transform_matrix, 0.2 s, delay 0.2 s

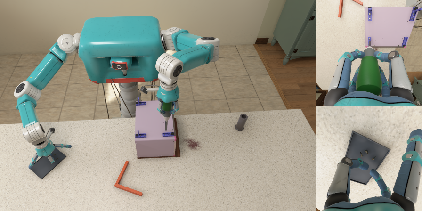R 539 -348 33, 0 0 -100, 85 53 0, 9, tips 0 -11 111, 96 0 109, 0 11 111, -96 0 108. L 527 206 354, 0 -1 -100, -71 -71 1, 28, tips 0 23 122, 21 0 123, 0 -18 122, -21 0 122. Base. Camera 1139 148 1088, -65 2 -76, 5 100 -1
right matrix: -0.525 0.851 -0.002 0.539 0.851 0.525 0.003 -0.348 0.004 0.000 -1.000 0.033; gripper: 0.009; thumb: 0.000 -0.011 0.111; index: 0.096 0.000 0.109; middle: 0.000 0.011 0.111; ring: -0.096 0.000 0.108
left matrix: 0.706 -0.708 -0.001 0.527 -0.708 -0.706 -0.010 0.206 0.006 0.008 -1.000 0.354; gripper: 0.028; thumb: 0.000 0.023 0.122; index: 0.021 0.000 0.123; middle: 0.000 -0.018 0.122; ring: -0.021 0.000 0.122
base: 0.000 0.000 0.000

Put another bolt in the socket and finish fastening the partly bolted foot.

right matrix: -0.774 0.634 0.003 0.538 0.634 0.774 -0.003 -0.347 -0.004 0.000 -1.000 0.034; ring: -0.096 0.000 0.109
left matrix: 0.706 -0.709 -0.001 0.527 -0.708 -0.706 -0.010 0.206 0.006 0.008 -1.000 0.355; gripper: 0.013; thumb: 0.000 -0.002 0.108; index: -0.019 -0.004 0.093; middle: 0.000 0.020 0.091; ring: 0.017 -0.004 0.094
